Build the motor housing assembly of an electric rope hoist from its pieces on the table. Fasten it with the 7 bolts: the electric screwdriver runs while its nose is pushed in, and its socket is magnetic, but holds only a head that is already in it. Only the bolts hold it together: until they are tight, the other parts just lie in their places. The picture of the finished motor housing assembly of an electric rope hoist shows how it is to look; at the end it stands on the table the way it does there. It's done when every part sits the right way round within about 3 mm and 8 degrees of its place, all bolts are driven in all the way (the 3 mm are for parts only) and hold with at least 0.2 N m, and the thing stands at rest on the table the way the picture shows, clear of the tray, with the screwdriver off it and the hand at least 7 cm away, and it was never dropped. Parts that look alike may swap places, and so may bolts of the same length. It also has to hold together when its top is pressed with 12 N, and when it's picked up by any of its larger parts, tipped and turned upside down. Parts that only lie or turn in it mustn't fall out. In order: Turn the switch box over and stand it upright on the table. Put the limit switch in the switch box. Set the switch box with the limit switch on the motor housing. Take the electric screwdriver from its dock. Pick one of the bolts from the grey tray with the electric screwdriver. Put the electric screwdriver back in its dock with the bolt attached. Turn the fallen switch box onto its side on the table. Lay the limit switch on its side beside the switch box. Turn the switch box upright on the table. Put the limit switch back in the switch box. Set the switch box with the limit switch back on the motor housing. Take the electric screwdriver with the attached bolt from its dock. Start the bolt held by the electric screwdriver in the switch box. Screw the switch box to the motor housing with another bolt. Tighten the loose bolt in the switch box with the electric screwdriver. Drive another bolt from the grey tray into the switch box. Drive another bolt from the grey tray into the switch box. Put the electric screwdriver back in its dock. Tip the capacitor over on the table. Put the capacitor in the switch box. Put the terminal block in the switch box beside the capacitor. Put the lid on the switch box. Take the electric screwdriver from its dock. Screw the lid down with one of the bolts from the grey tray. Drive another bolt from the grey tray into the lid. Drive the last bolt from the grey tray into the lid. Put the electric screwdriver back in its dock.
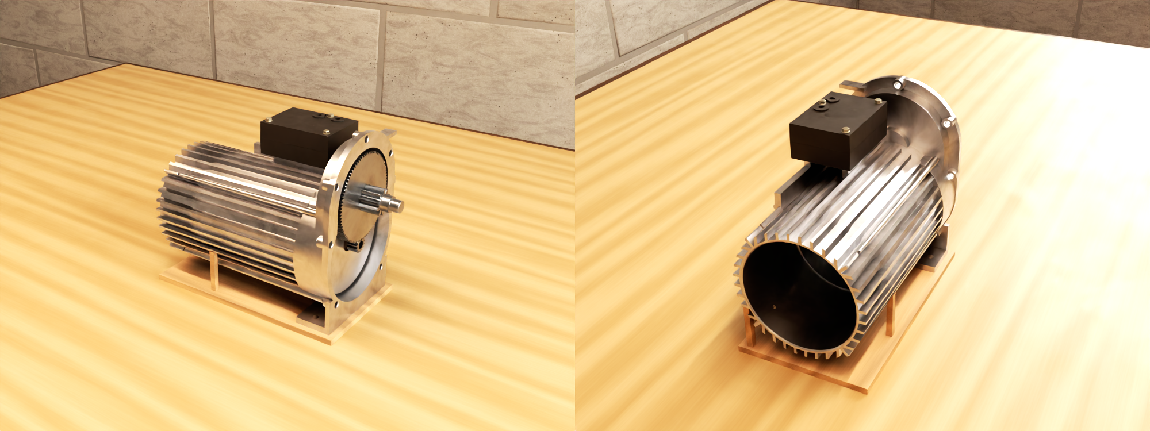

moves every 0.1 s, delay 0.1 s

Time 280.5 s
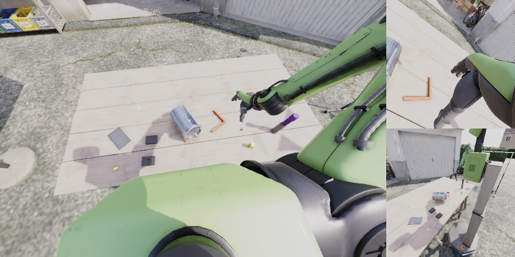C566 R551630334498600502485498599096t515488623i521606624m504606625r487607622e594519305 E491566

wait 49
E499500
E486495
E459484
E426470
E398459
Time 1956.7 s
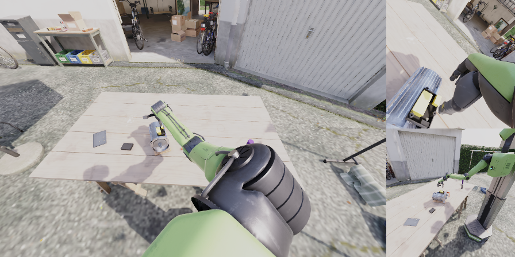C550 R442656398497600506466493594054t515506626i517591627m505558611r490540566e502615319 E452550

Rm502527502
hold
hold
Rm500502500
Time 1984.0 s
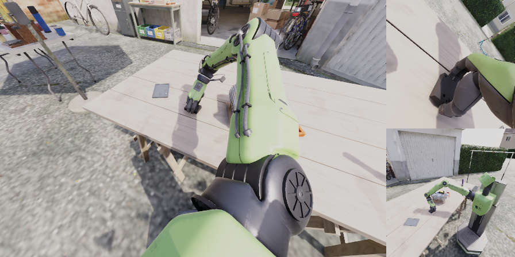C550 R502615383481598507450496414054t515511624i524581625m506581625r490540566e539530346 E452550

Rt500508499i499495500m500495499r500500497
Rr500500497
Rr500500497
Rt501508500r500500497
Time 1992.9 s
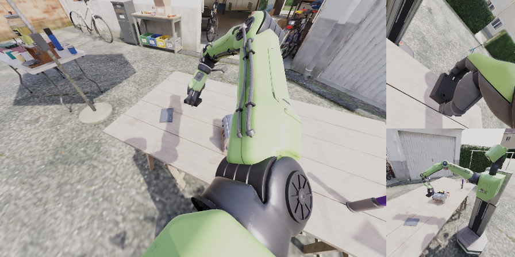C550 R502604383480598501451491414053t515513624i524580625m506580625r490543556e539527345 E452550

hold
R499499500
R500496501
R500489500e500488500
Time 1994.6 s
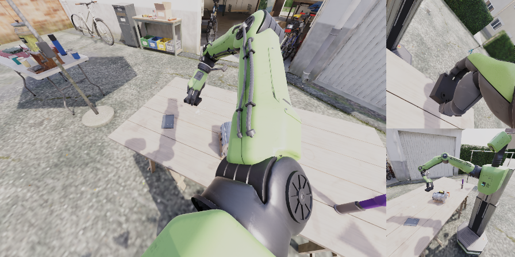C550 R502603383480598501451491414053t515513624i524580625m506580625r490543556e539527345 E452550

hold
R500500500500501500500
R503503504501504499500
R506505508502507499500
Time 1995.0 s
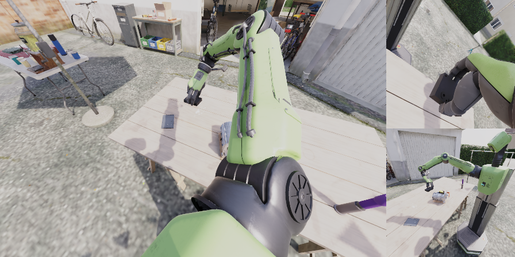C550 R502603384480598501450491414053t515513624i524580625m506580625r490543556e539527345 E452550

R510508512502511499500
R513511514502514498500m500496500
R515512515502515498500
R516512515502515498500t501508499
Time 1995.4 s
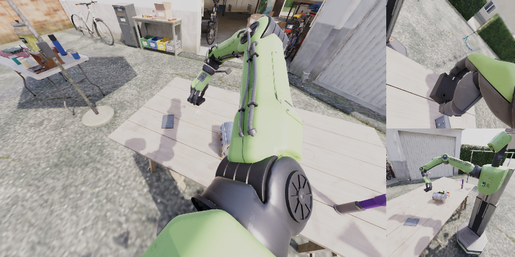C550 R506607389483598507435494424053t515513624i524580625m507580626r490543556e543529345 E452550

R516511515502515498500m500496499
R515510513502514498500
R509506508502508499500
hold
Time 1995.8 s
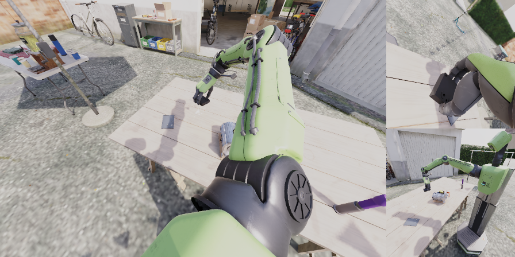C550 R513613395487598512420497440053t516513624i524580625m507580625r490543556e548534344 E452550

R499500500500500500500
R499500500
hold
hold
R502501502500502500500
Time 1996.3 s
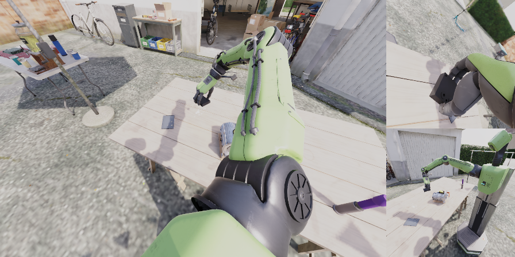C550 R513613396488598513420498440053t516513624i524580625m507580625r490543556e548534345 E452550

R506503506500506499500
R512506509500510499500
R512506509500510499500t500508500
R507503505
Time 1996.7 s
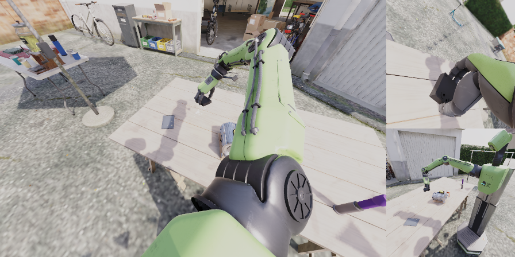C550 R516615398490598514415499447053t516513624i524580625m507580625r490543556e550535344 E452550

hold
Rt500509499
hold
hold
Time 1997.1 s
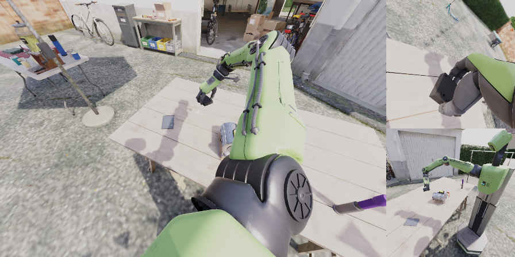C550 R518616399491599515413499451053t516513625i524580625m507580625r490543556e551536344 E452550

R500500501
R503502503501503500500
R507505505501506500500
R513507508501510500500
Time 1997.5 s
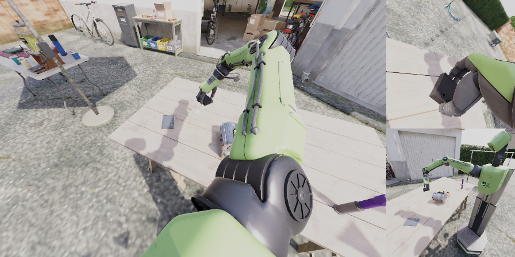C550 R519616400491598515412500452053t516513624i524580625m507580625r490543556e551536344 E452550

R519510511500514500500
R522510513501516499500
R522510514501516499500
R522510512501516499500
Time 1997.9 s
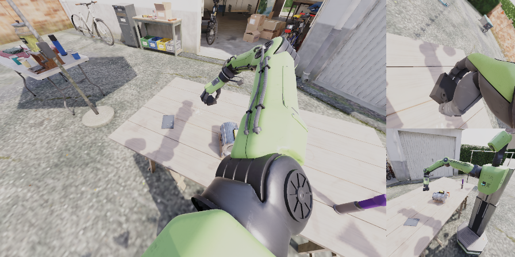C550 R526620404495598518404501470053t516513624i524580625m507580625r490543556e555540343 E452550

R524511511501516499500
R525510510501516499500
R526510509501516499500
R526509509501516500500
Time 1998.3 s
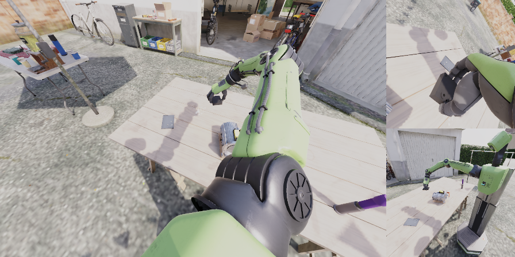C550 R537624409501598519400502494053t516513624i524580625m507580625r490543556e560543342 E452550

R526509508501516500500
R526510508501515500500
R527510507501515500500
R529510506501516500500
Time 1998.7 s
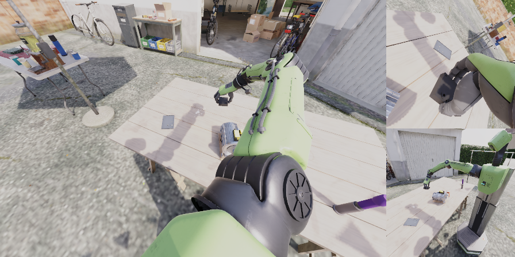C550 R548629413505598519402502519053t516513624i524580625m507580625r490543556e565547340 E452550

R529509505501516499500
R524507503501513499500
R518504502501510500500
R510502501
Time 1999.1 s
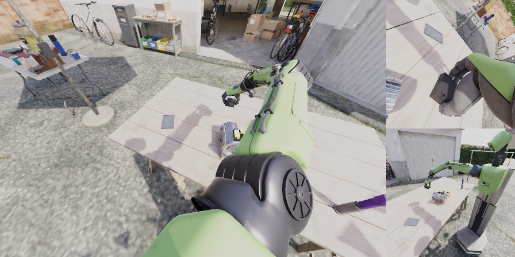C550 R560633415510598518409502540053t516513624i524580625m507580625r490543556e569551337 E452550

R503501501500502500500
hold
hold
hold
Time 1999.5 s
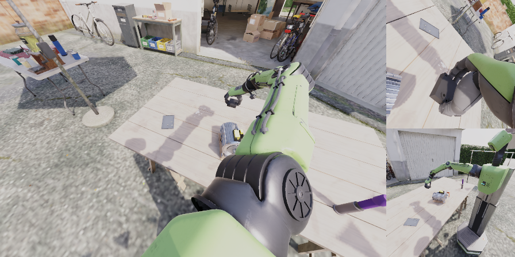C550 R563634415511598518411501545053t516513624i524580625m507580625r490543556e570552337 E452550

B499500501
R497499500500499500500 B493500504
R493499501 B484500510
R488498501500498500500 B474500517
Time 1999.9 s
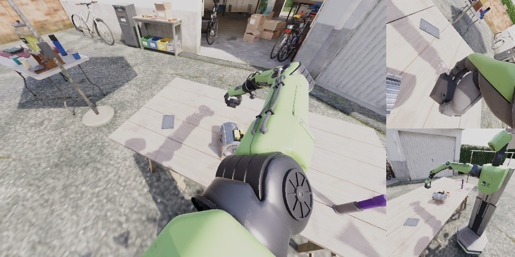C550 R562634415511598518411502545053t516513624i524580625m507580625r490543556e570552336 E452550

R484497500500497500500 B465499523
R483498500501498500500 B458499528
R483498500501498500500 B450498531
R487498500 B444498534
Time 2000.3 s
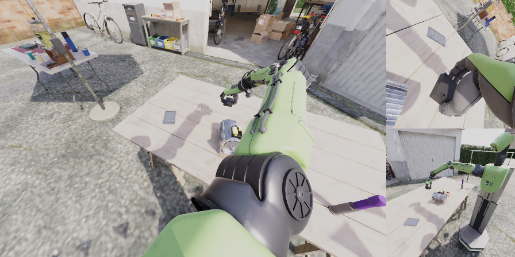C550 R556633416510598519409502542053t516513624i524580625m507580625r490543556e568550338 E452550

R490498499500499500500 B439498536
R493499498500499500500 B436498538
R493499500501499500500 B433497540
R494499501501499500500 B432497541
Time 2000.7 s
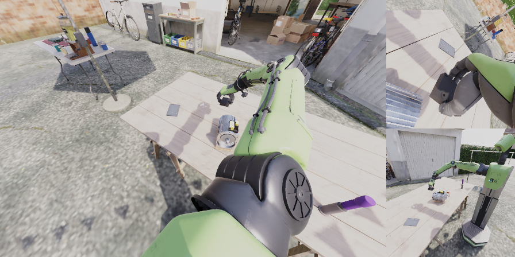C550 R550632416510598519408502540053t516513624i524580625m507580625r490543556e566548339 E452550

R496499500 B433497539
R500499499 B435497538
R503500500t499508500 B437498536
R505501500 B441498533
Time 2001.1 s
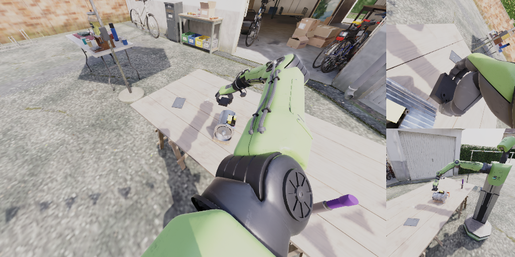C550 R549632417510597520408501539053t516513624i524580625m507580625r490543556e565548340 E452550

R507501500499501500500 B448498531
R507501501t501509499 B455498527
R509502502500501500500 B462499521
R513502500500502500500 B470499516
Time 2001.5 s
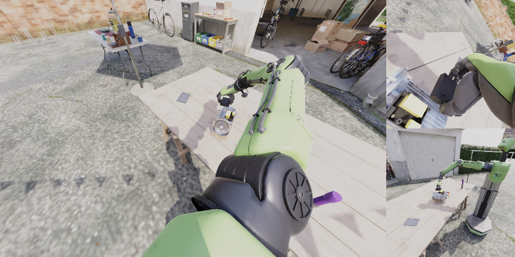C550 R551632417510598519408502540053t515513625i524580625m507580625r490543556e566549340 E452550

R515501499500502500500 B479499512
R514501499500502500500 B488499506
R514502500499502500500
R513502500499502500500
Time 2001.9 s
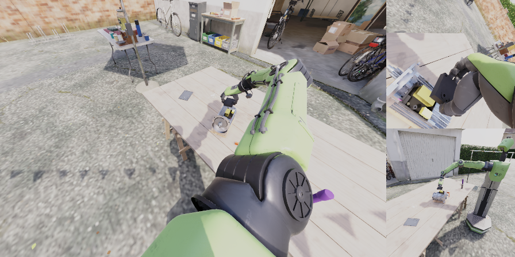C550 R558633416510598519410501543052t515513624i524580625m507580625r490543556e568551338 E452550

R508501499
R504499499
hold
hold
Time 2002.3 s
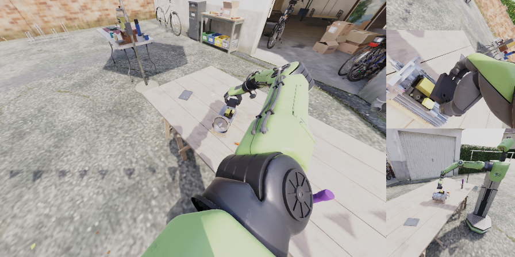C550 R562633415511598518410501544052t515513624i524580625m507580625r490543556e570552337 E452550

hold
hold
R500500500
hold
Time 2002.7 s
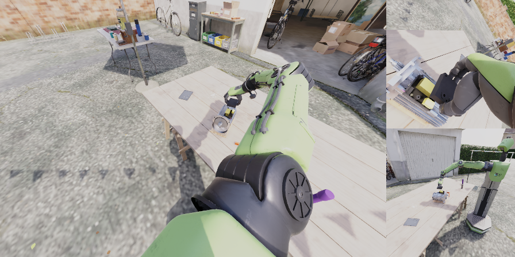C550 R562633415511598518410501544052t515513624i524580625m507580625r490543556e570552337 E452550

B500500500
hold
hold
R500501500500501500500
hold
